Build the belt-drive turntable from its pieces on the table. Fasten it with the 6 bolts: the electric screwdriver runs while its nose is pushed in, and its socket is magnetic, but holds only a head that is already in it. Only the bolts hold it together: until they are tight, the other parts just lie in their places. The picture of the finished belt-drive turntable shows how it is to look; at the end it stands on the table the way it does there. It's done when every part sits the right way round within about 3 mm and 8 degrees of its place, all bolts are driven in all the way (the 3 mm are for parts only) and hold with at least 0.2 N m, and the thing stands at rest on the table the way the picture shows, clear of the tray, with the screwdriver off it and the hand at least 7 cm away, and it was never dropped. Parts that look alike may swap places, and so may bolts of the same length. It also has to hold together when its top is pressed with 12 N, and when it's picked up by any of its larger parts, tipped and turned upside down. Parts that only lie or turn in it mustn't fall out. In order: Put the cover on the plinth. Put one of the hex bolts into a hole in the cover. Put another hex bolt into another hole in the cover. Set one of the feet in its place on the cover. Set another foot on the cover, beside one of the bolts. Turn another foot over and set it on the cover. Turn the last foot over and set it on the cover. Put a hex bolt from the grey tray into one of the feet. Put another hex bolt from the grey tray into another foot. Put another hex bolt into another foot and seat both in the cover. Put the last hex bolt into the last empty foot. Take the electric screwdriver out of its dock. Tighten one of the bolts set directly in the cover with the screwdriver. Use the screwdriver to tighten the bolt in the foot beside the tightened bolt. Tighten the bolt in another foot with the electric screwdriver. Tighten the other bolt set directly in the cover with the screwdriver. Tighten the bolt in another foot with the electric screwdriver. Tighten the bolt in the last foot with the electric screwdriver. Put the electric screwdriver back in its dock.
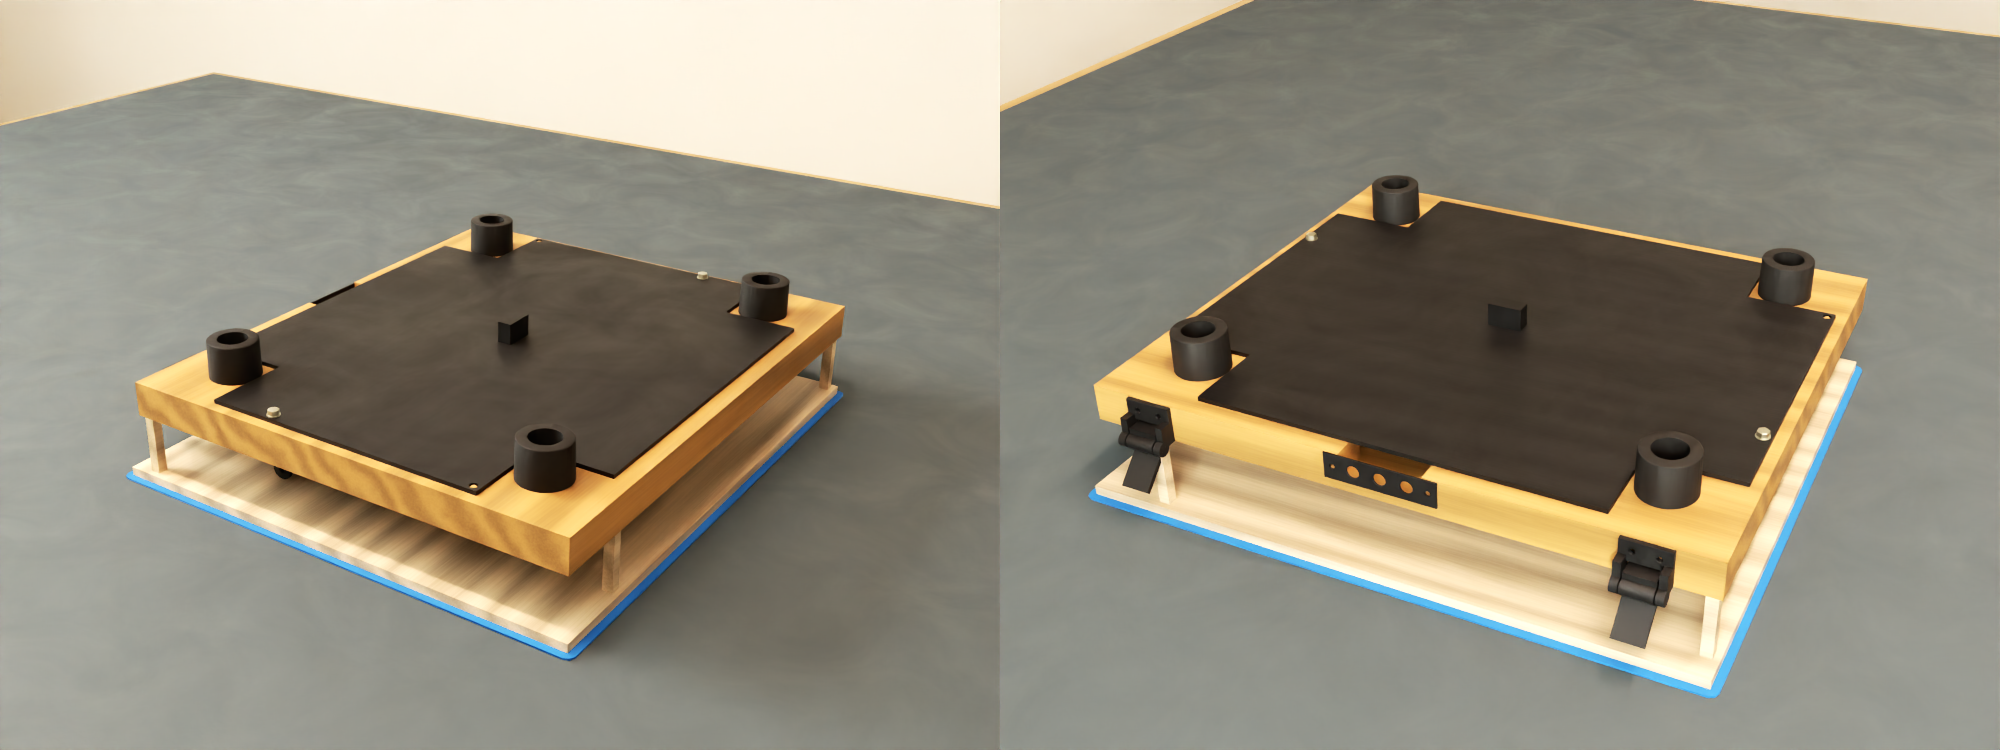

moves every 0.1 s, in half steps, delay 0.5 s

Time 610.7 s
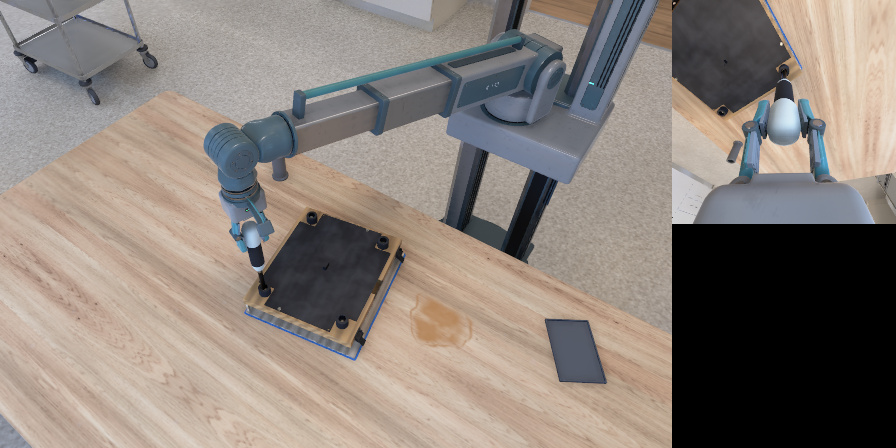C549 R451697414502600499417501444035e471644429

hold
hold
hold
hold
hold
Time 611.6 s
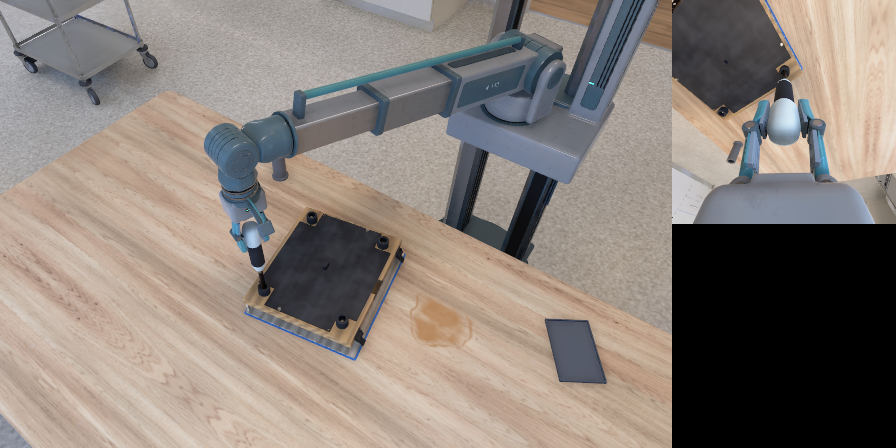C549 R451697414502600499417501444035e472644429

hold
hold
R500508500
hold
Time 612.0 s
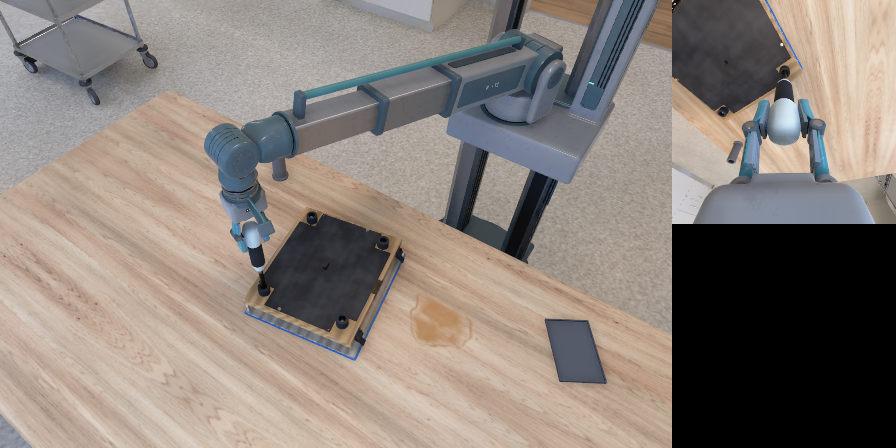C549 R452697414502600499417501444035e472644429

R500508500
hold
hold
R500510500
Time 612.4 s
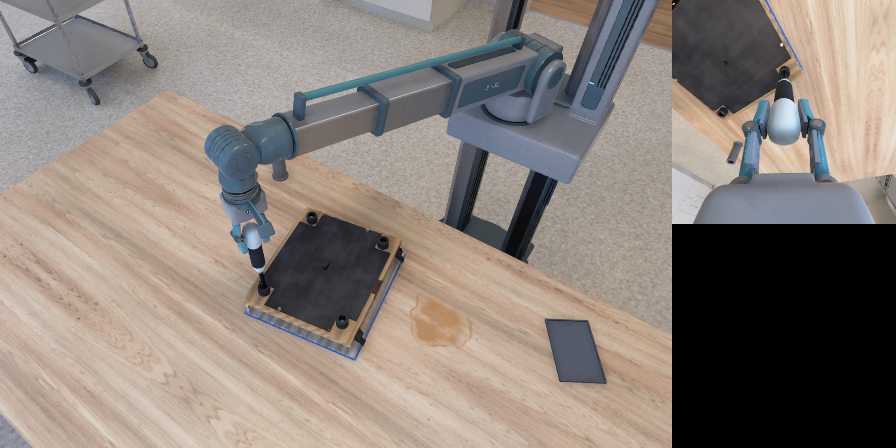C549 R452698414502600499417502444035e471645429

hold
R498508501
hold
hold
R500508500
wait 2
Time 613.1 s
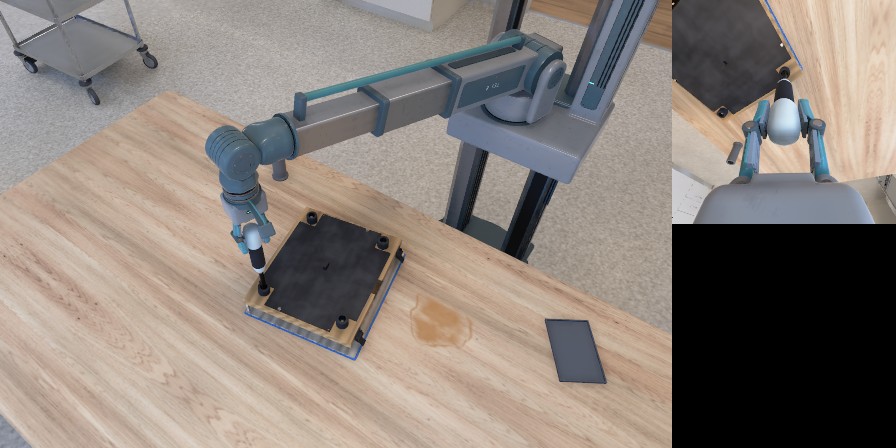C549 R452698414502600499417501444035e472645429

hold
hold
hold
hold
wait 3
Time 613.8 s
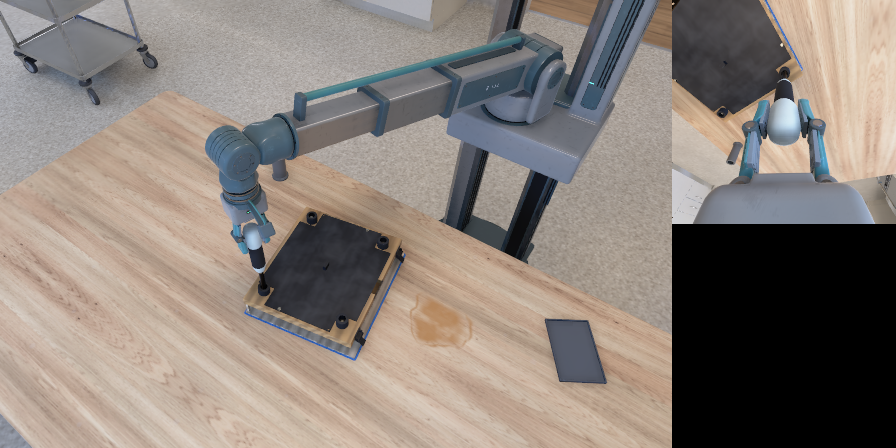C549 R452698414502600499417501444035e472645429

hold
R498510501
hold
hold
R499508498
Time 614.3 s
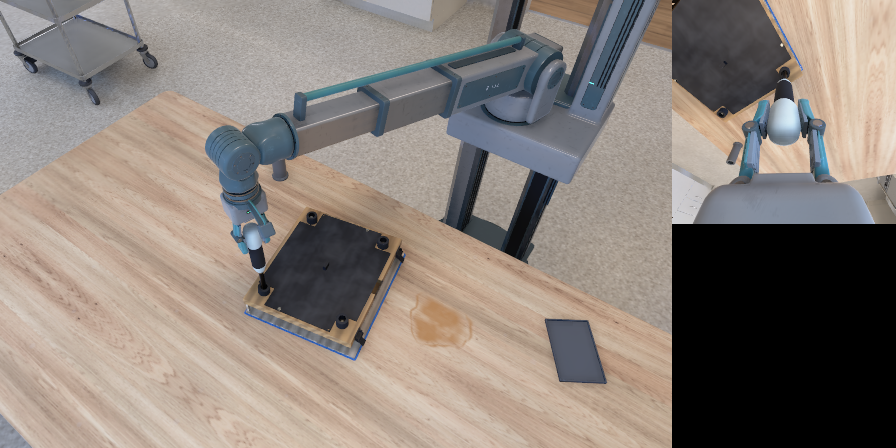C549 R452698414502600499417501444035e472645429

hold
hold
hold
R498508501
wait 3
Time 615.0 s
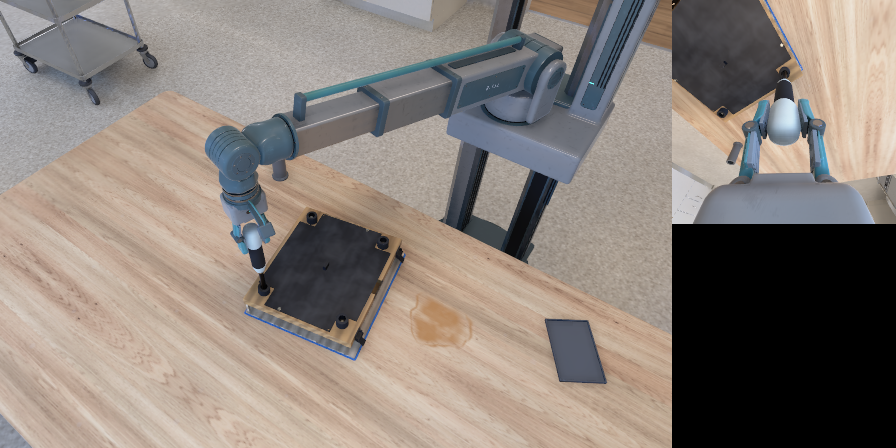C549 R452698414502600499417502444035e472645429

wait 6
R500506500
R500500500
R500494500
R500492500
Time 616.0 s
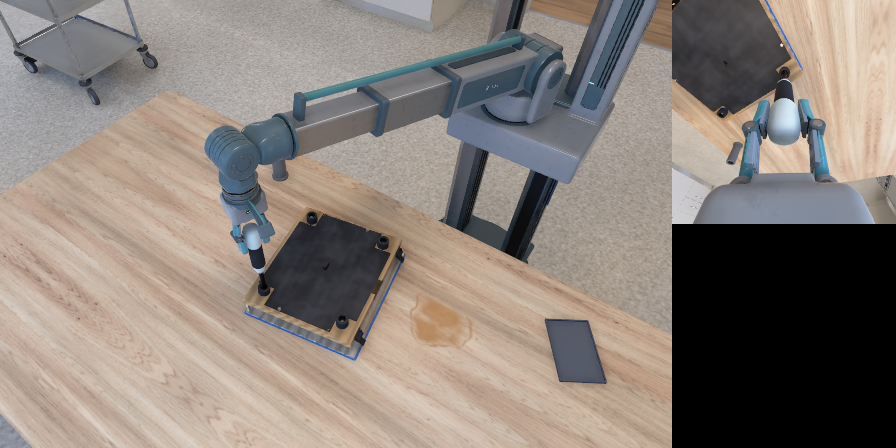C549 R452698414503600499417502444035e471645429

R497492499
hold
R500496500
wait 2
R500498500
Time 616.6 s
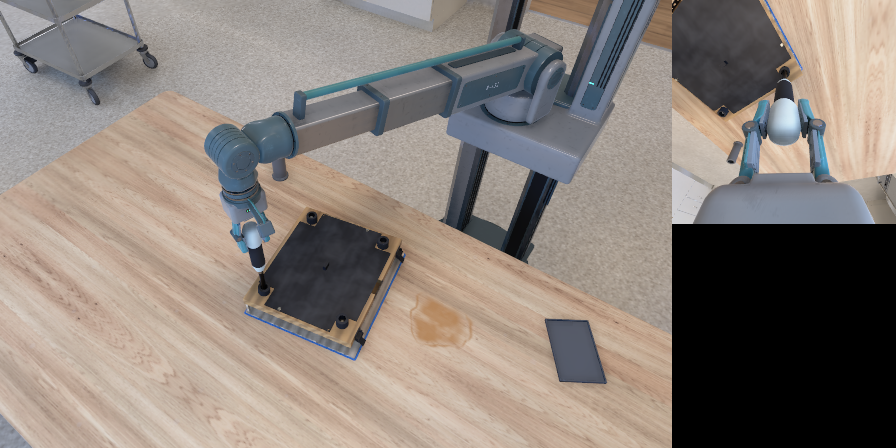C549 R452697414502600499417501444035e472644429

hold
hold
R500496500
R500490500
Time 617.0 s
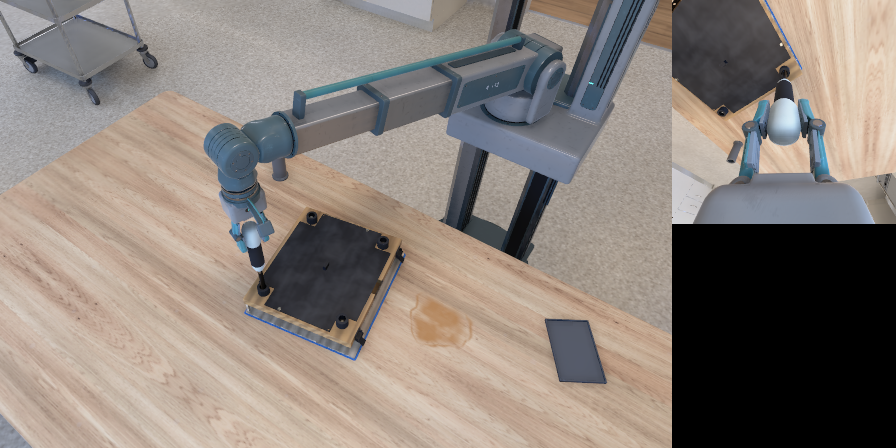C549 R451697414502600499417501444035e472644429

R501484502
R501482502
R501480502
R501476502
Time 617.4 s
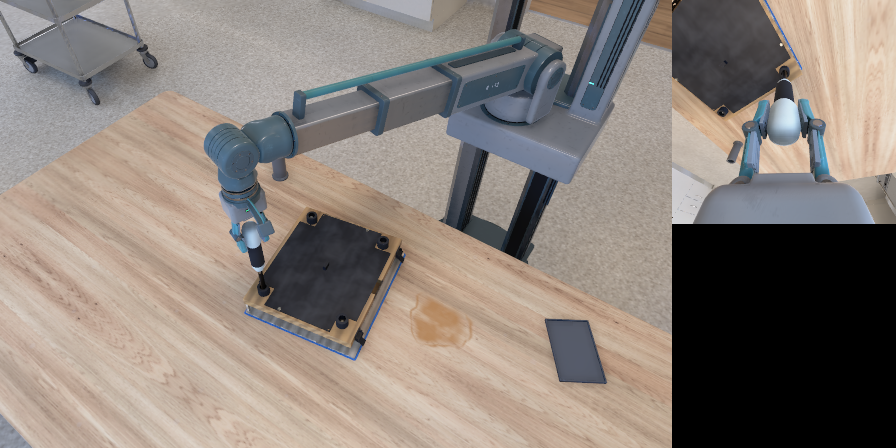C549 R451697414502600499417501444035e472644429

R499474504
R497486510
R494500513
R495508510
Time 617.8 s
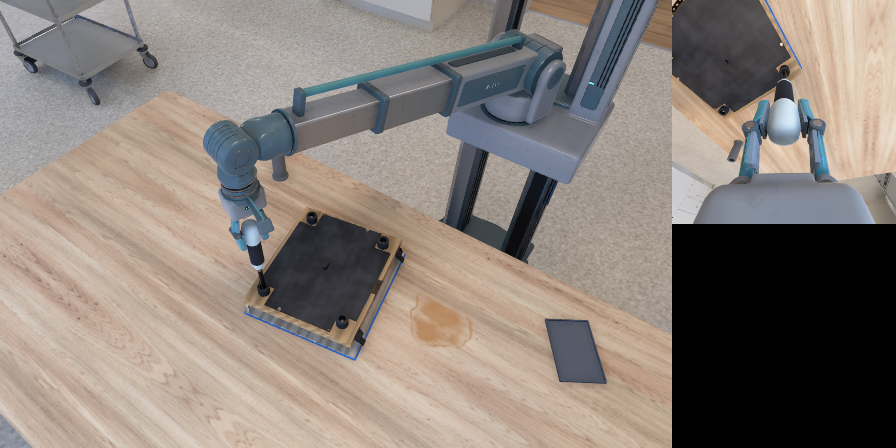C549 R451695414502600499417501444035e472642429

hold
hold
hold
hold
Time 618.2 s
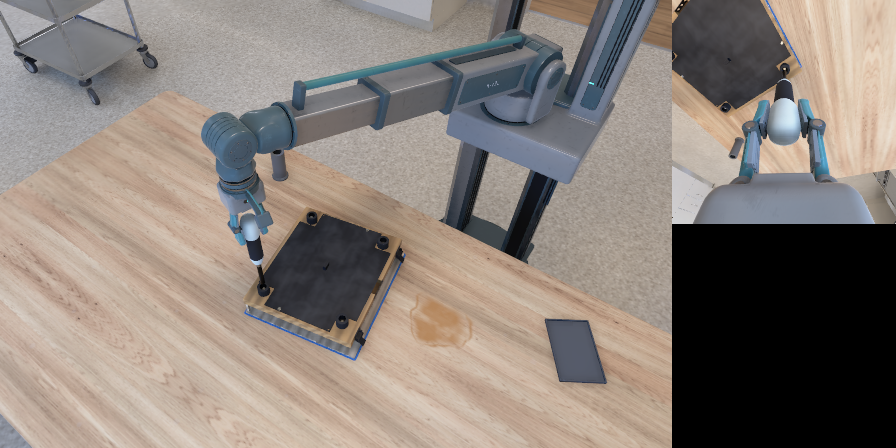C549 R451691415502600499417501444035e471639430

hold
hold
hold
hold
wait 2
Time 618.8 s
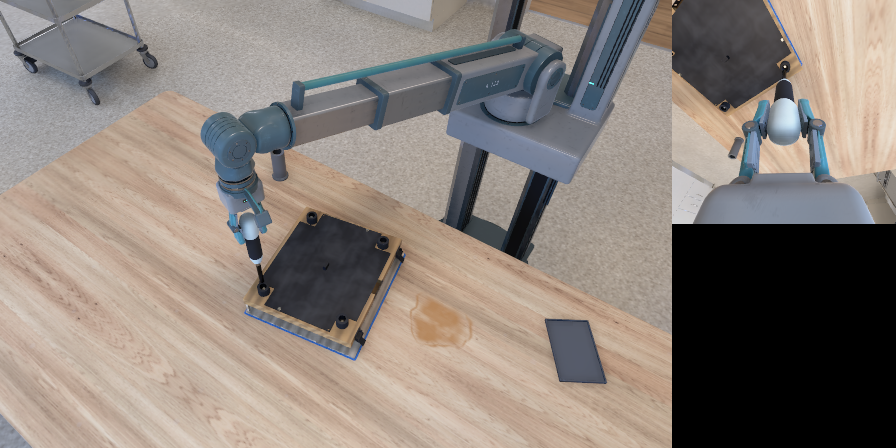C549 R451693416502600499417501444035e471640431

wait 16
R501500497
R502504493
R503508490
R503508490
R504508494
R503508497
R501508497
R499506498
R499504498
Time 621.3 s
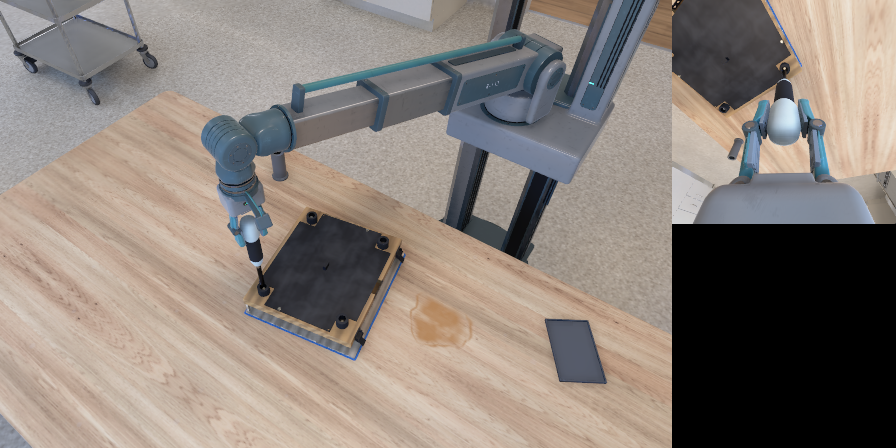C549 R451694415502600499417501444035e471641430

R499502498
R500502500
R500502500
R500502500
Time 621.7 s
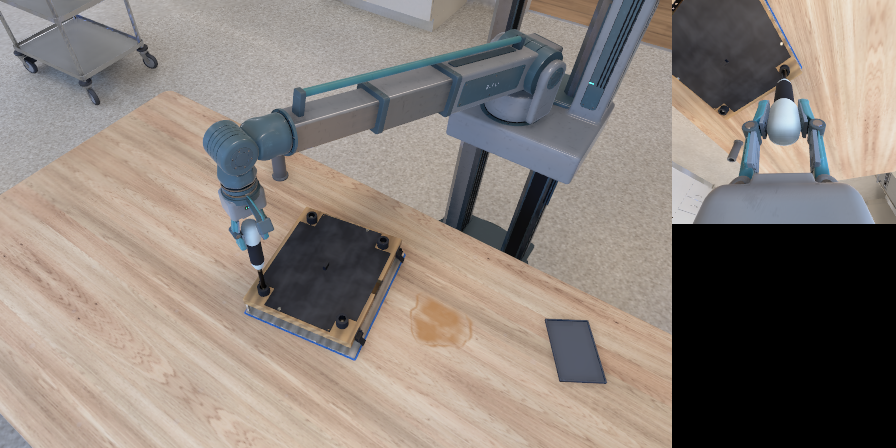C549 R451696414502600499417501444035e471643429

R502502499
R502502499
R500498500
hold
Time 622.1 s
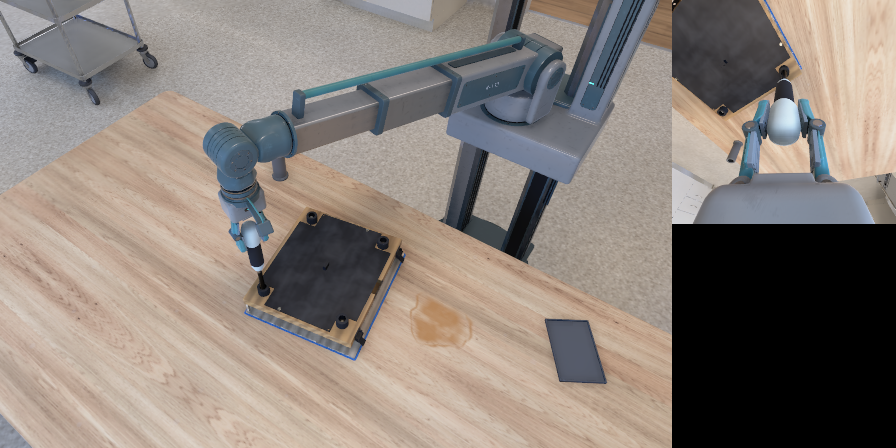C549 R451697414502600499417501444035e471643429

hold
hold
hold
hold
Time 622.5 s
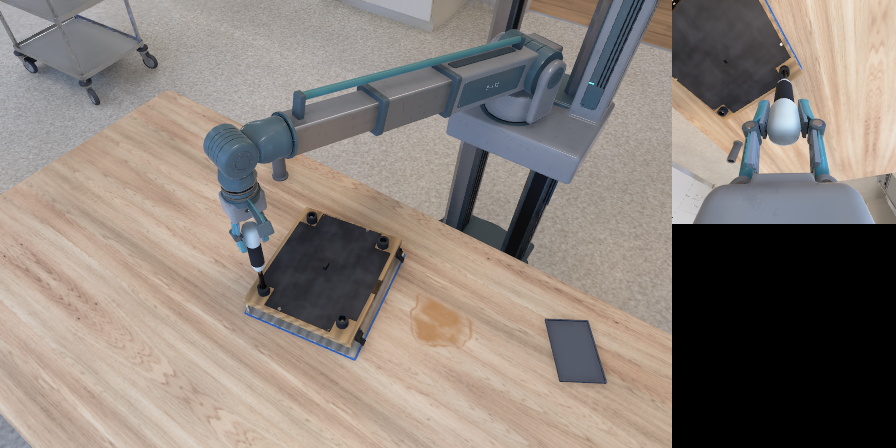C549 R451697414502600500417502444035e471644429

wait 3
R502500499
R503502501
R502506499
R500506500
hold
hold
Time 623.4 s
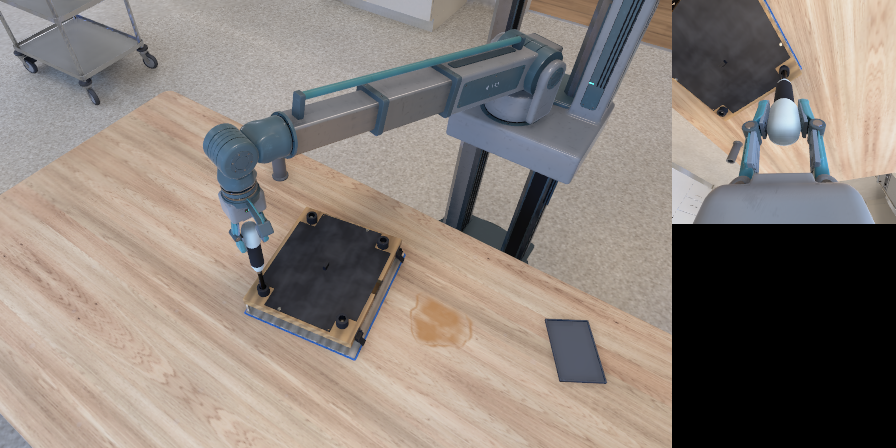C549 R451697414502600499417501444035e471644429

R500502500
R502500499
hold
R503498501
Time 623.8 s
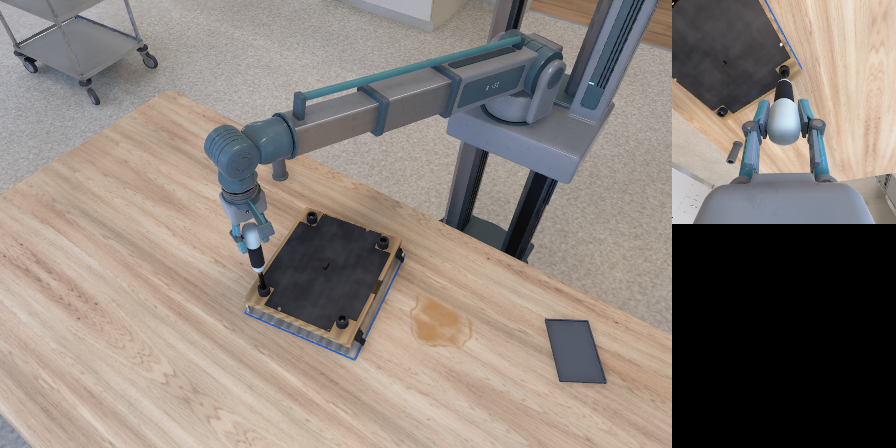C549 R451698414502600499417501444035e472645429

hold
hold
R501498502
hold
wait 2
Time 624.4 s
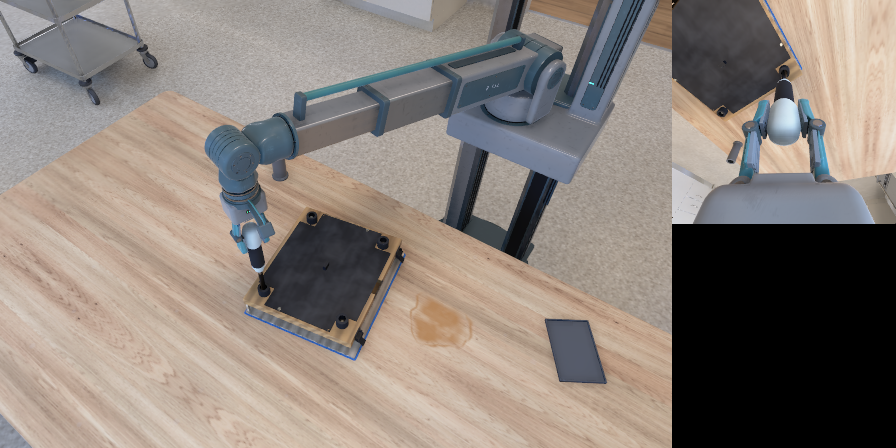C549 R451697414502600499417501444035e472644429

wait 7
R498496501
hold
hold
hold
R500498500
hold
hold
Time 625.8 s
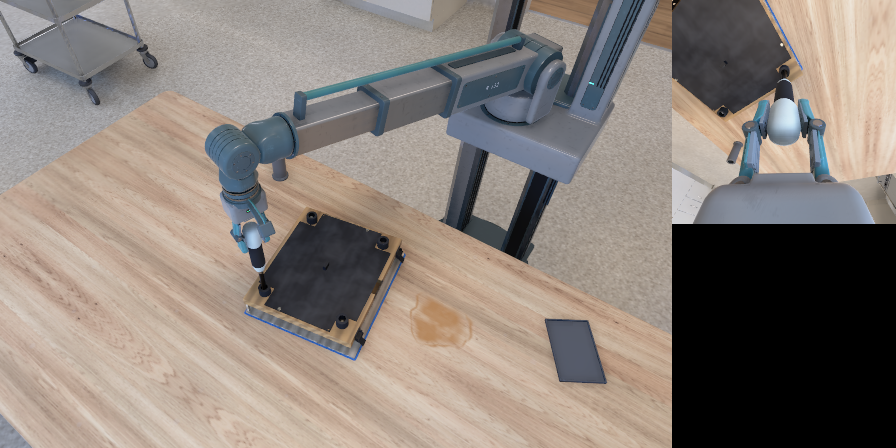C549 R452697414502600499417501444035e472644429

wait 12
R502498499
hold
hold
R502498499
hold
hold
hold
R500498500
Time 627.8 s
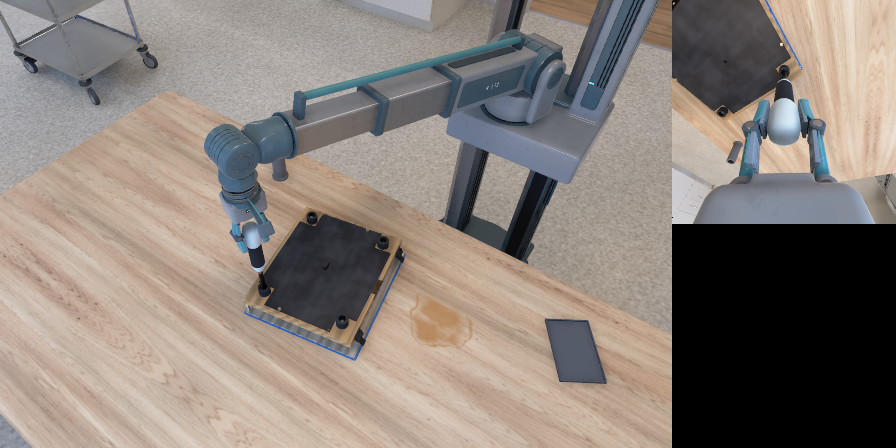C549 R451697414502600499417501444035e472644429

hold
hold
hold
hold
R498498501
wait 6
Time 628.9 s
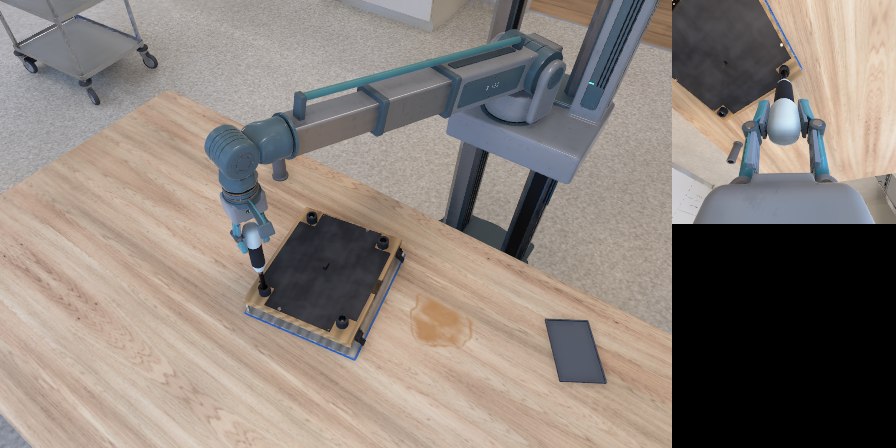C549 R451698414502600499417501444035e472644429

hold
hold
R500500500
hold
R500502500
hold
hold
hold
R500498500
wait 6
R500500500
R500502500
R500508500
R500510500
R500510500
R500508500
R500508500
hold
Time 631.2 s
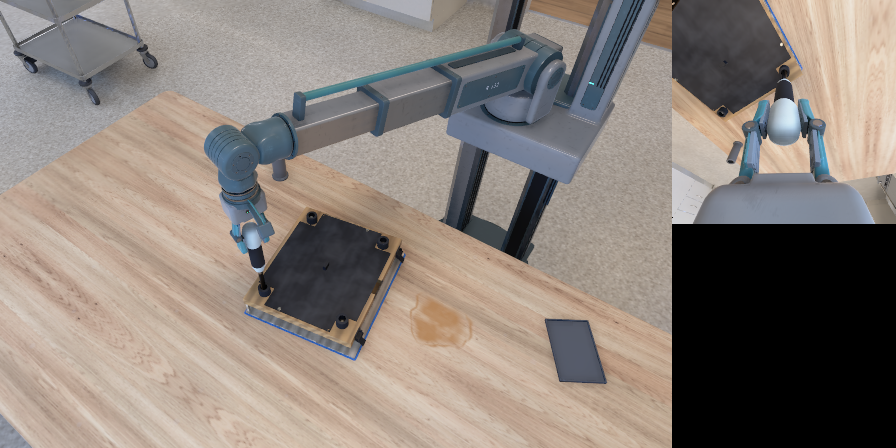C549 R451698414502600499417502444035e471645429

R499508498
hold
R500508500
R500508500
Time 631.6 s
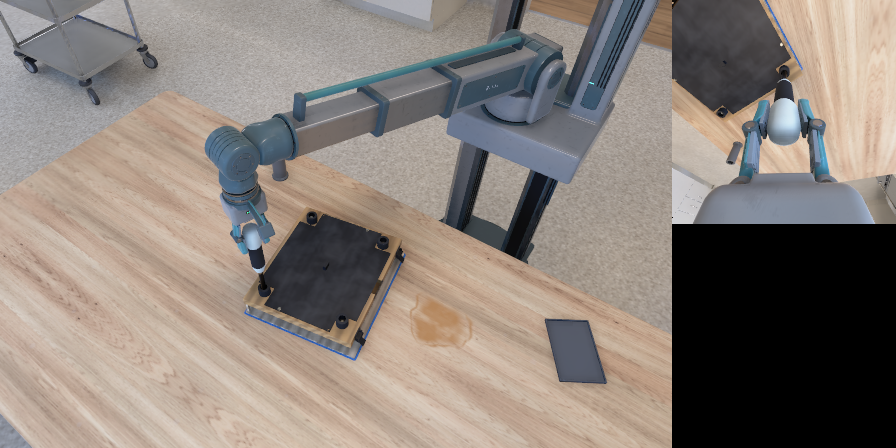C549 R451698414502600499417501444035e472645429

hold
R500508500
hold
R500508500
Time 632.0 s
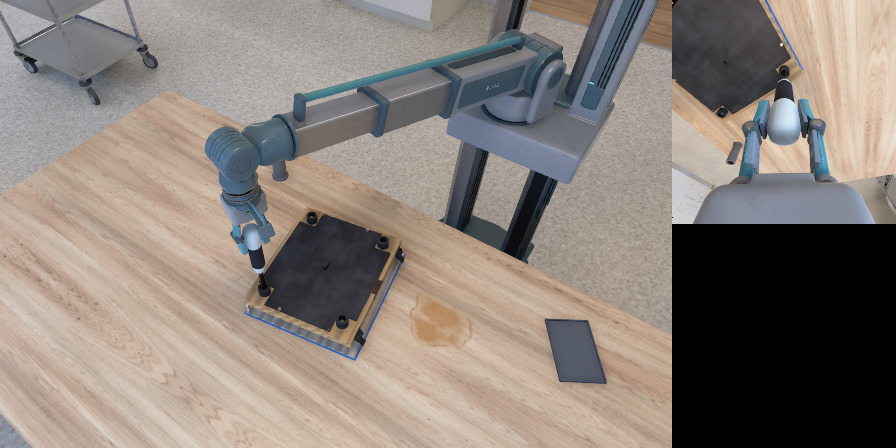C549 R451699414502600499417502444035e471646429

hold
R499510498
hold
hold
